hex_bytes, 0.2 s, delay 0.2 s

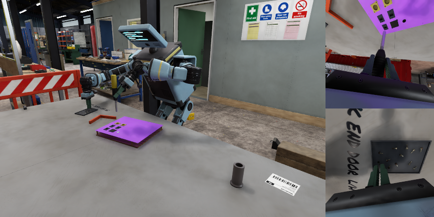R -593 496 1508, 0 100 0, -23 0 -97, 6. L -273 291 1098, -65 71 -26, 38 0 -93, 30. Base. Camera 523, 0 32 95, 100 0 0

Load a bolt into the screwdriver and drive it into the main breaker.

800801817800800800ECD800800800800800800FF3800800800
